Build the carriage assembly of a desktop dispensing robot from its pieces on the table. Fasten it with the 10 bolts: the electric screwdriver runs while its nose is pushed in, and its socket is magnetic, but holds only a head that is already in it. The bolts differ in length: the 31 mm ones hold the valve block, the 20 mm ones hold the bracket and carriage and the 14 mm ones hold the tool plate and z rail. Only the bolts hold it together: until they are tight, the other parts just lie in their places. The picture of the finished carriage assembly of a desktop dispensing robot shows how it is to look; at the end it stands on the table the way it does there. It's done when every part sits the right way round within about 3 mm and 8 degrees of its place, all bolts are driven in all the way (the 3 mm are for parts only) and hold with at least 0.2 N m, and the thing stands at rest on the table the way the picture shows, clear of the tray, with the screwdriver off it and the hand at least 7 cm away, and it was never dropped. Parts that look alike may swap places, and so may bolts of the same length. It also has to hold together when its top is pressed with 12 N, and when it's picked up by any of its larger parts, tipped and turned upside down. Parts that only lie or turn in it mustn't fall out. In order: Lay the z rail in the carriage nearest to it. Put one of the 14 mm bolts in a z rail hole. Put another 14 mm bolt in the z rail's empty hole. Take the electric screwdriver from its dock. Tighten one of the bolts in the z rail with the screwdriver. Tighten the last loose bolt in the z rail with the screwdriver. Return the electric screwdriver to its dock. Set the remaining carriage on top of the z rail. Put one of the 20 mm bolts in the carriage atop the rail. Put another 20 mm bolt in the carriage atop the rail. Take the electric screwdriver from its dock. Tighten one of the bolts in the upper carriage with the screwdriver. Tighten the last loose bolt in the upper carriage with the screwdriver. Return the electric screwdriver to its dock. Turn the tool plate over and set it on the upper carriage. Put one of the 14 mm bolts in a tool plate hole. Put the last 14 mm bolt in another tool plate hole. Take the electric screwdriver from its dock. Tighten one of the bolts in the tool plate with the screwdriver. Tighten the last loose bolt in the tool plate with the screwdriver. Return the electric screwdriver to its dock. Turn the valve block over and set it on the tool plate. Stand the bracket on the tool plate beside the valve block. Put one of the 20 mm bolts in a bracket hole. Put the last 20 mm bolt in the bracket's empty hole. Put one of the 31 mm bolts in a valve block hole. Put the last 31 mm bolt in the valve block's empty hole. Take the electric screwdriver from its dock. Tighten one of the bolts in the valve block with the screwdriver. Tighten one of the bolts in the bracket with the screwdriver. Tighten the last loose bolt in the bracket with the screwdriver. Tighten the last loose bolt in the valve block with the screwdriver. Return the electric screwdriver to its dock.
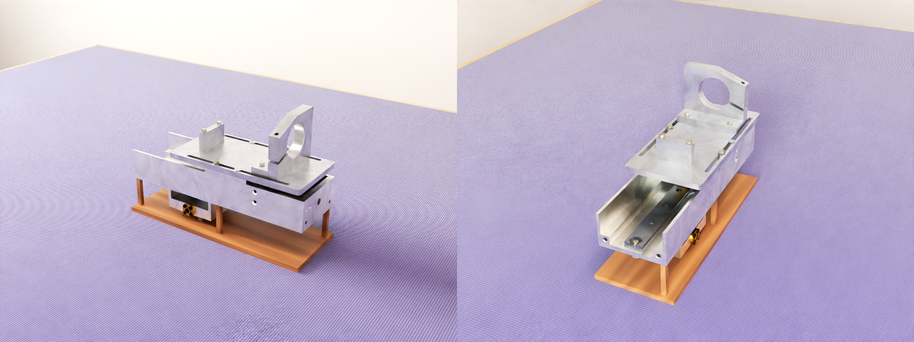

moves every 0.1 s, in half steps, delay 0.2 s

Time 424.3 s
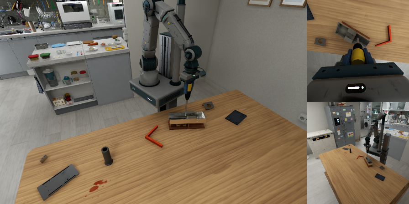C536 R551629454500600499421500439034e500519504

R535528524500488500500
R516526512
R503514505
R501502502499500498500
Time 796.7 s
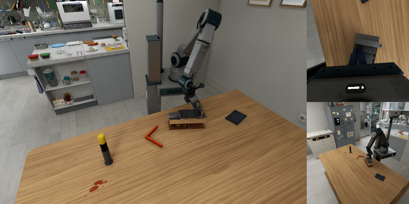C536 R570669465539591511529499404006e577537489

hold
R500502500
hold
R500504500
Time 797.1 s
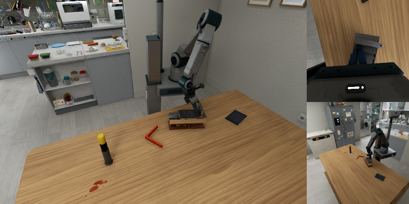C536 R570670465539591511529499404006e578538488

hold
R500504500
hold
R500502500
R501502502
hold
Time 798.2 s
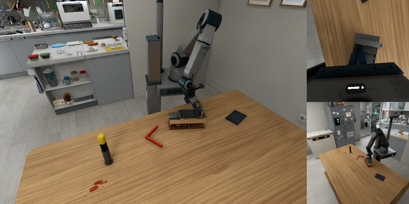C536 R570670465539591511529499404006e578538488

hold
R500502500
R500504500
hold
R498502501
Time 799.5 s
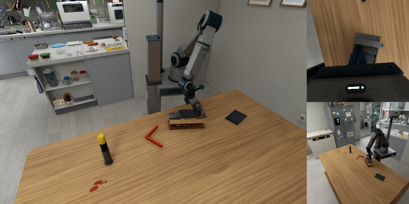C536 R570672465539591511529499404006e578539486

R500504500
hold
R500502500
R500502500
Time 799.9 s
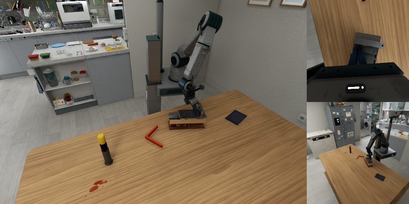C536 R570672465539591511529499404006e578540486

R500504500
hold
R500502500
R500502500
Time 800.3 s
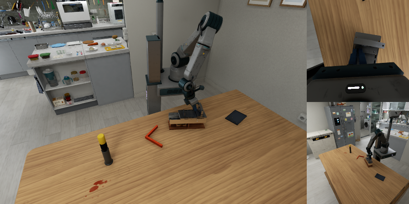C536 R570673465539591511529499404006e578540485

R500504500
hold
R500504500
R500504500500498500500
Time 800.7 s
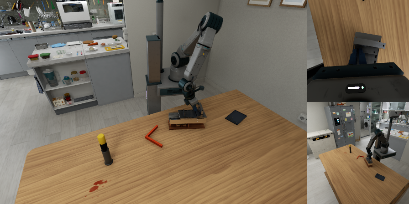C536 R570674465539591511529499404006e578541485

hold
R500502500502500499500
hold
hold
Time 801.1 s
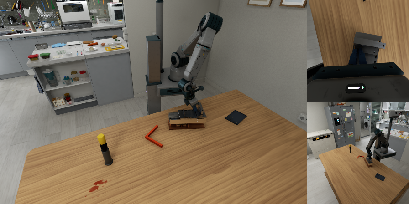C536 R570674465540591511530499405006e578541484

R500500500
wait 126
R500500500500500500514
R500500500500500500505
hold
hold
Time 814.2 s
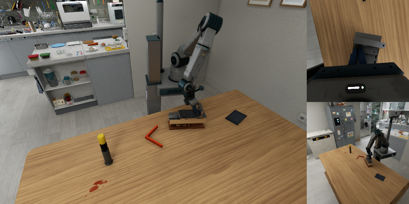C536 R570674465540591512529499404014e578541484

R500496500
R501484502
R499466502
R498444501
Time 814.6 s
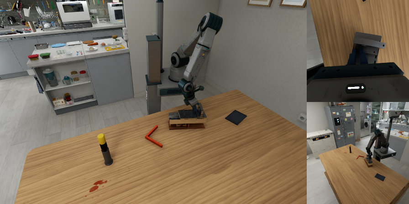C536 R570673465540591512529499404011e578541484

R499426498502502501500
R508412500508506506500
R526410503514512513500
R552418507519516518500
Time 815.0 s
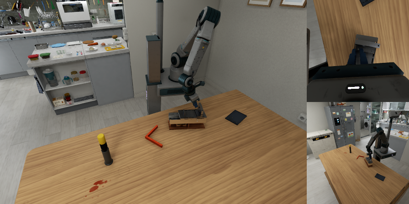C536 R570663465540591512529500404011e576534493

R572434507522520521500
R586454510523522525500
R592472510524524529500
R596484509525526531500
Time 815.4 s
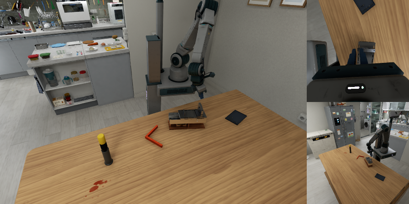C536 R579646466532593519518514403011e578525511

R597492507523526531500
R593496508521526534500
R589498509521528534500
R589500509520528536500
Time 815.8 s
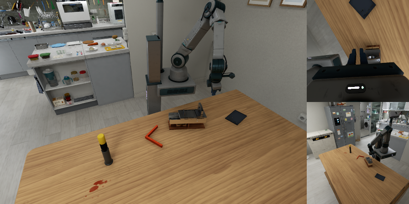C536 R598642468516594530496531405011e592529517

R589502507516528537500e577556500
R591510509515526540500
R589520509515526540500
R588534510513526540500
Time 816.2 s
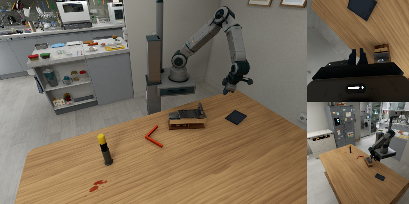C536 R615641470502591541473539412011e608540518

R581544507510524539500
R572558507508522539500
R561570504507522540500
R546582502505520540500
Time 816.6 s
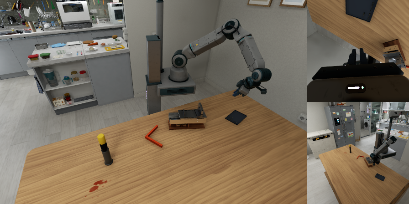C536 R635647472483584551444534425011e624557516

R530586502504518538500
R515592502502518537500
R509596502501516533500
R505600503500512531500
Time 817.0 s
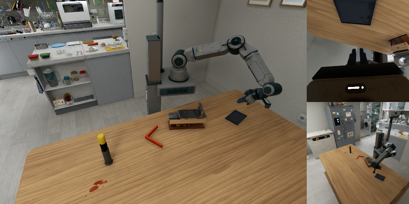C536 R645663473467574558426518435011e634580510

R505596503500510525500e502596468
R501588504
R497570503499502502500
R497552505
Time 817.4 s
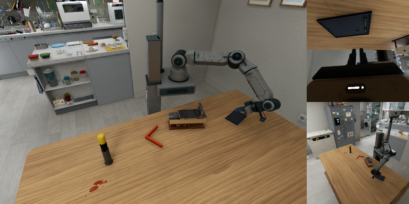C536 R647682473457565562419501442011e637602504

R501532504
hold
R500504500
R500500500
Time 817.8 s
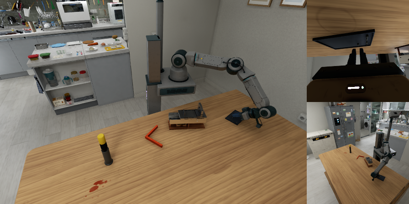C536 R647693474456565562418500443011e637610502

hold
hold
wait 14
R494508502
R489514505
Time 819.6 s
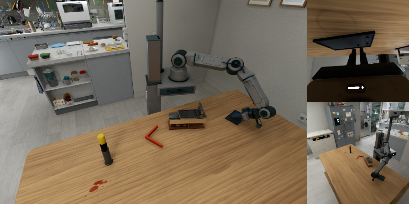C536 R647694474457565562418500443011e637610502

R489516507
R495512505
R499508502
R500506500
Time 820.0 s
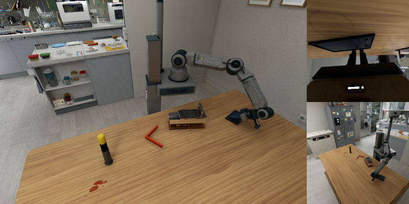C536 R645697475457565562418500443011e637611503

R502504499
R502504499
R500504500
hold
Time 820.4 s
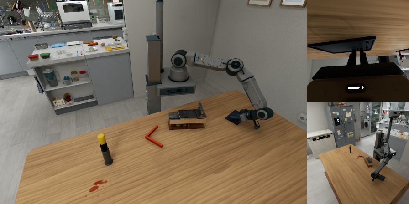C536 R645698475456565562418500443011e637612503

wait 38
R500500500500500500489
hold
hold
hold
